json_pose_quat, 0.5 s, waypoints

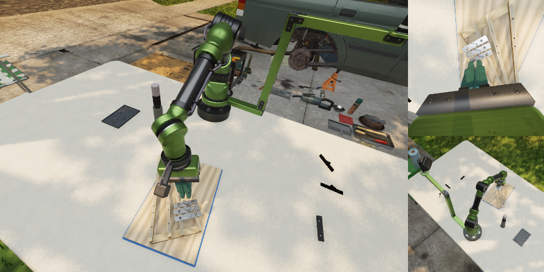R 499 143 93, 0 19 -98, 41 -89 -17, 6. Camera 721 275 562, -66 -29 -69, -47 88 8
{"arm": {"position": [0.499, 0.143, 0.093], "rotation": [0.094, -0.973, -0.211, -0.021], "gripper": 0.006}}

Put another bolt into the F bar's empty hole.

{"arm": {"position": [0.526, 0.138, 0.063], "rotation": [0.020, -0.989, -0.141, 0.034], "gripper": 0.000}}
